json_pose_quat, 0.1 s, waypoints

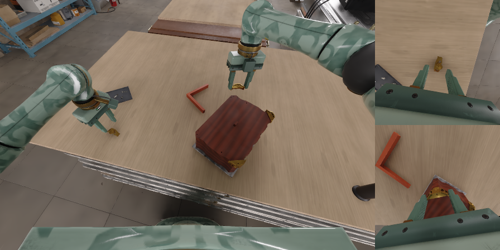R 613 -197 143, -14 -2 -99, 8 -100 1, 53. L 481 303 67, 1 -1 -100, -91 41 -1, 42. Base. Head 0 56. Camera 168 0 527, 56 0 -83, 0 -100 0
{"right": {"position": [0.613, -0.197, 0.143], "rotation": [0.005, 0.997, 0.038, -0.070], "gripper": 0.053}, "left": {"position": [0.481, 0.303, 0.067], "rotation": [0.001, -0.544, 0.839, -0.008], "gripper": 0.042}, "base": [0.000, 0.000, 0.000], "head": [0.001, 0.978]}

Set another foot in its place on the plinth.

{"right": {"position": [0.607, -0.194, 0.123], "rotation": [0.003, 0.997, 0.044, -0.071], "gripper": 0.030}, "left": {"rotation": [0.004, -0.542, 0.840, -0.008]}, "head": [0.011, 0.969]}
